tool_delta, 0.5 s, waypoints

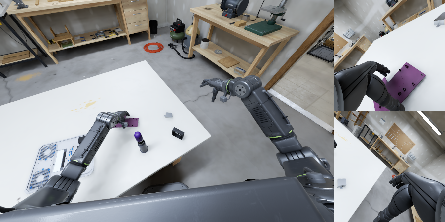R 209 446 441, -13 97 22, -50 -25 83, 81, tips 13 -10 103, 18 89 104, 3 90 105, -11 90 102, -24 88 86. L -263 654 394, 0 100 3, -8 3 -100, 77, tips 13 6 104, 20 -84 105, 5 -84 105, -8 -34 55, -18 -32 50. Base. Head -6 54. Camera 1450, 0 81 59, 100 0 0

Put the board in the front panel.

R500500500t500500500m500500500r500500500 L500500526500500500501t500500500i500500500m500500500r500500500l500500500 B500500500 E500500
